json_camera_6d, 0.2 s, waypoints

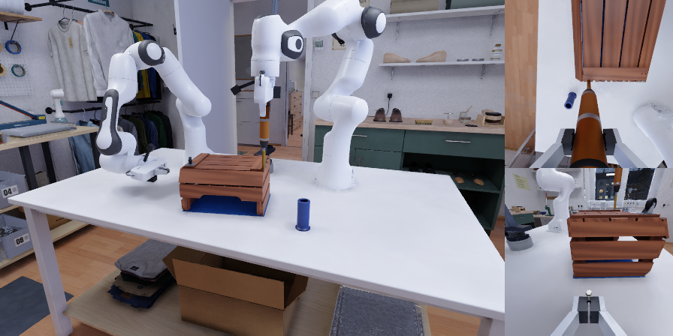R -360 14 1248, 98 16 -14, -19 30 -94, 2. L 37 -182 973, -2 96 29, 17 -28 95, 31. Camera 468, -1 -96 -29
{"right": {"position": [-0.360, 0.014, 1.248], "rotation": [0.105, -0.942, -0.319, -0.186, 0.297, -0.937], "gripper": 0.002}, "left": {"position": [0.037, -0.182, 0.973], "rotation": [-0.986, -0.066, 0.154, 0.166, -0.279, 0.946], "gripper": 0.031}}

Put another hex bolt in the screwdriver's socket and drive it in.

{"right": {"position": [-0.356, 0.017, 1.245], "rotation": [0.103, -0.943, -0.317, -0.220, 0.289, -0.932], "gripper": 0.003}, "left": {"position": [0.038, -0.179, 0.975], "rotation": [-0.986, -0.064, 0.154, 0.166, -0.279, 0.946], "gripper": 0.000}}
